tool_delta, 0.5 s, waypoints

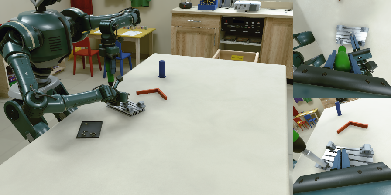R -116 623 1444, 33 46 82, 93 0 -37, 3. L -180 480 1456, 0 100 0, 62 0 -78, 36. Base. Camera 682, 0 39 92, 100 1 0

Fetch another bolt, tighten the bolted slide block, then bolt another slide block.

R496500502500499500497 L500500500500500500490 B500499500
